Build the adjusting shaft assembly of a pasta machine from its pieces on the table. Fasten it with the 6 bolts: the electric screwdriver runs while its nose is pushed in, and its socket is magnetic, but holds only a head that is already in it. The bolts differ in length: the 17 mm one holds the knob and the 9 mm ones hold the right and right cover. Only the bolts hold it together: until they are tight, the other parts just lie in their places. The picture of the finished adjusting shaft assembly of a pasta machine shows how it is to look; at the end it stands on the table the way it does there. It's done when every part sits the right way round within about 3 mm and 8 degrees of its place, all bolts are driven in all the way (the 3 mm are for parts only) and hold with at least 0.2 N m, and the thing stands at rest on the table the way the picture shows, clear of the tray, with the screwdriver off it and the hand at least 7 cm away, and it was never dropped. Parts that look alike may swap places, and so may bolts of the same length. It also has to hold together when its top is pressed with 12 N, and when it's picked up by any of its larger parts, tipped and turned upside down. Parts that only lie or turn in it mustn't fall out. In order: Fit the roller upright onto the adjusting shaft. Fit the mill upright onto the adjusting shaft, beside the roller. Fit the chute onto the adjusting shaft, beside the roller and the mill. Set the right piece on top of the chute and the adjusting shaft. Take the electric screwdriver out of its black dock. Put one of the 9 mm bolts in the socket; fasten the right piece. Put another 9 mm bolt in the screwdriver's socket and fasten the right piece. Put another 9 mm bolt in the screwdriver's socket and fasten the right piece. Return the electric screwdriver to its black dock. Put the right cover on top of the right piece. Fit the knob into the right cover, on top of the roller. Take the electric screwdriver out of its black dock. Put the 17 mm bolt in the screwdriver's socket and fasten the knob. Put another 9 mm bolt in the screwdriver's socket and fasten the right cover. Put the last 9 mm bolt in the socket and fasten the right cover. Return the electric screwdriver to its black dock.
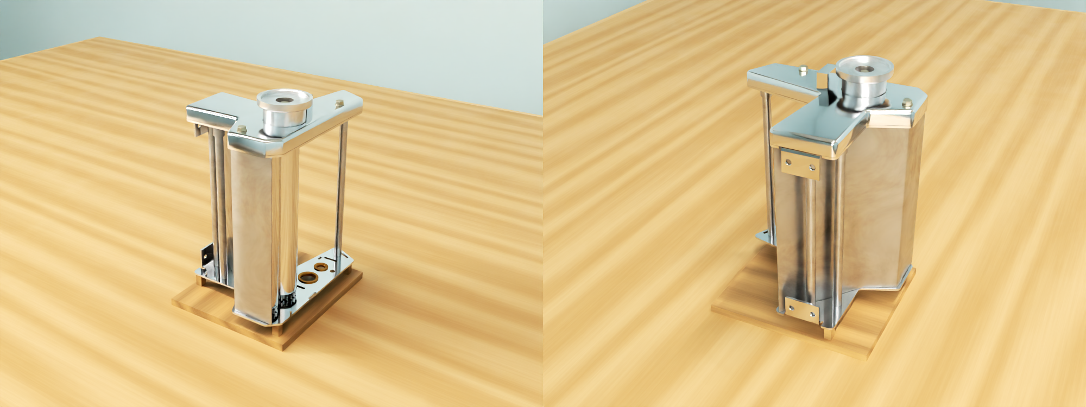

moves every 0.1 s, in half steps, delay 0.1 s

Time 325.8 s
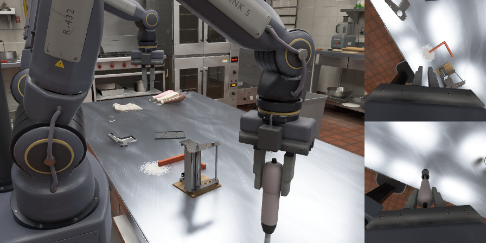C517 R538568373500600500584500446035e474467354 L469557534499600500600501494013e409466495

R495426508500522500500
R493438517500530498500
R490450523500534500500
R488460527500534500500
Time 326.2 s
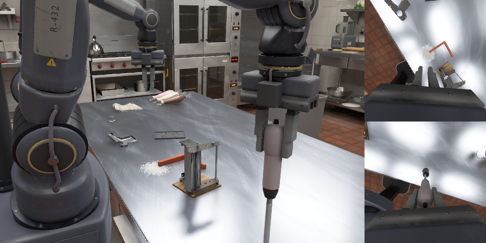C517 R538552374501600500576499435035e467466352 L469557534499600500600501494013e409466495

R488464527502536500500
R488466527500536500500
R488468529500536500500
R486468531500536500500
